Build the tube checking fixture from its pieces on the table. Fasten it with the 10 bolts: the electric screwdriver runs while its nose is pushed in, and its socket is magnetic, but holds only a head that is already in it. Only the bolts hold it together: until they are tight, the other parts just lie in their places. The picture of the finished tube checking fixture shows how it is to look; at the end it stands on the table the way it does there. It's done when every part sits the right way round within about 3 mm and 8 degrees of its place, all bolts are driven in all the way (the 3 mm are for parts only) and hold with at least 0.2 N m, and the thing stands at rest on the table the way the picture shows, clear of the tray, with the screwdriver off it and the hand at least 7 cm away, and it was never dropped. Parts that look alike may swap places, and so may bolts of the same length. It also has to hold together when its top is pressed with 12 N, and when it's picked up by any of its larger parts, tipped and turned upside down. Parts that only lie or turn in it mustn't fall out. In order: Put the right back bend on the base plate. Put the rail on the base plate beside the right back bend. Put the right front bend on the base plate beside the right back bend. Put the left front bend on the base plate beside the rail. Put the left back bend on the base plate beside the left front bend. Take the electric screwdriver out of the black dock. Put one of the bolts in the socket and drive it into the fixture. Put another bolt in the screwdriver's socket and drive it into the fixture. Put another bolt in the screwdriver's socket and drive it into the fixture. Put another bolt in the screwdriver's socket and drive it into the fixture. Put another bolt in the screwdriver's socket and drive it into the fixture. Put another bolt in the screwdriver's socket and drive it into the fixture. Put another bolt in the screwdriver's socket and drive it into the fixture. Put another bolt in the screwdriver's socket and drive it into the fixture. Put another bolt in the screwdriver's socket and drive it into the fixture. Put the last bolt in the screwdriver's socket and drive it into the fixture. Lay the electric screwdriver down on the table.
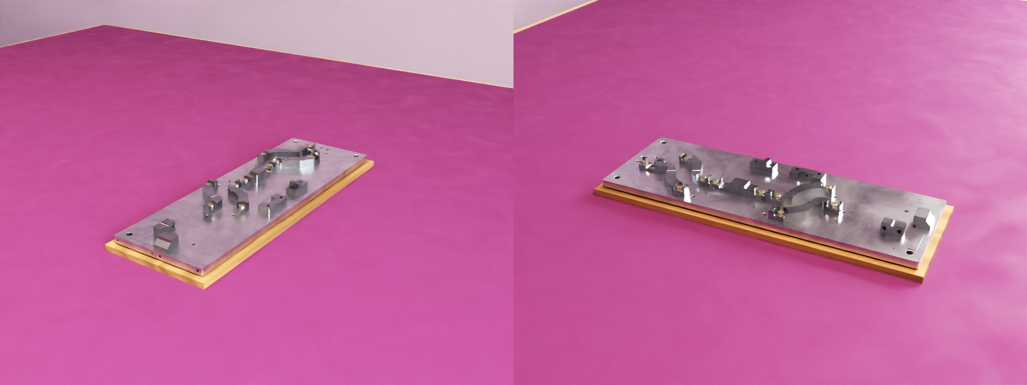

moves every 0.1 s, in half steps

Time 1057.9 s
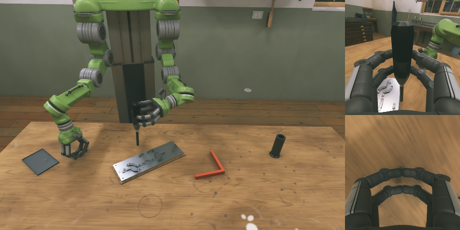C533 R391675429520597487447500415000t519493630i518506630m482505630r482494630e392615516 L461621434419512442442493581027t518520646i518478646m482478646r482521646e495622547

R499494502481500469500i501491494 L400484487504494506500
R501494503481500469500t500504498i501493496m500493496r500507496 L402486488505494509500
R502492501480500471500t500502499i501496497m500496497r500505497 L402482488505492509500
R502494501478500470500i501496497 L402482488506492507500
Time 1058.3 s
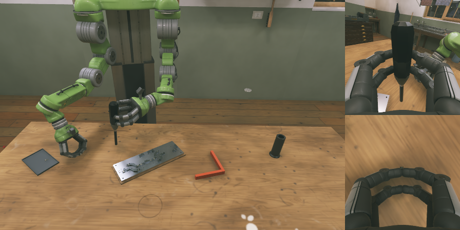C533 R392674429542587474447500415000t519493630i518506630m482505630r482494630e391617521 L439619431421510439438487578027t518520646i518478646m482478646r482521646e491621546

R501494503479498469500i501495497 L402480488505494509500
R501492503481500469500m500495497 L405482487505494509500
R502492501481500469500t500503498i501494496m500494497r500506497 L414486487504494506500
R502492501479500469500t500504497i501493495m500493496r500507496 L424488489504494506500
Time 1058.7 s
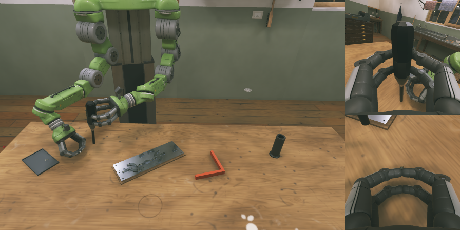C533 R393672428560571463448500415000t519493630i518506630m482506630r482494630e389619523 L419616427424508436436481574027t518520646i518478646m482478646r482521646e487620542

R502494501479500469500i501492495m500492496r500508496 L435496492504496506500
R504494502480500471500t500505497m500491495r500508495 L450502495502496505500
R504492502480500471500t500504498i501493496m500493496r500507496 L465504495
R504494502480500471500t500502499i501495497m500495497r500505497 L478506499501498503500
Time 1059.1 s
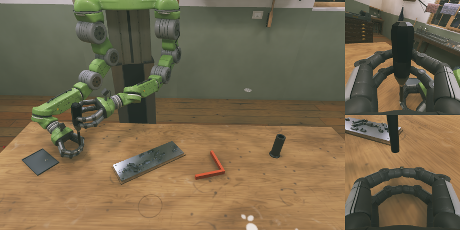C533 R394670428574549454448500415000t519494630i518506630m482506630r482494630e387622524 L407617424425507434434477572027t518520646i518478646m482478646r482521646e483619538

R502494501483500475500i501495497r500505498 L491506500
R504496502486500478500i501495497 L499508502
R504496502489500482500i501495497 L504504502
R502494501491500485500i501495497 L504500502
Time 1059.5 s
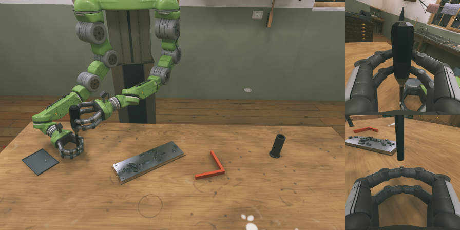C533 R394669427581531450447500415000t519494630i518506630m482506630r482494630e385624522 L406619424426507433434476571027t518520646i518478646m482478646r482521646e482620538

R501496503493500490500i501495497
R501498503495500496500i501495497 L501498503
Ri501495497
Ri501495497
